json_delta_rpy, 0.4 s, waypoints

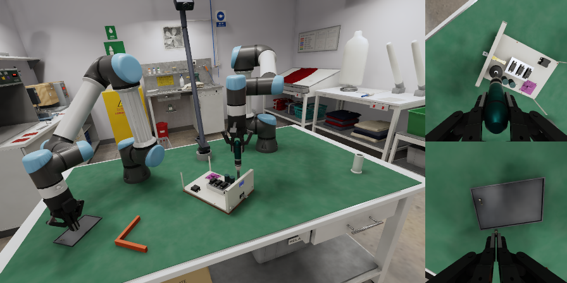R 451 -619 831, 1 6 -100, -76 65 3, 2. L 426 58 993, 1 -2 -100, -54 -84 1, 30. Camera 1167 -251 1360, -89 24 -38, 29 95 -8

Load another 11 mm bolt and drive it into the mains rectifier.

{"right": {"position": {"x": -7.8, "y": 26.6, "z": 12.2}, "rotation": {"roll": 8.2, "pitch": 2.0, "yaw": -15.0}, "grip": 0.00}, "left": {"position": {"x": -0.1, "y": 0.0, "z": -3.9}, "rotation": {"roll": 0.0, "pitch": -0.1, "yaw": 0.0}, "grip": 0.23}}
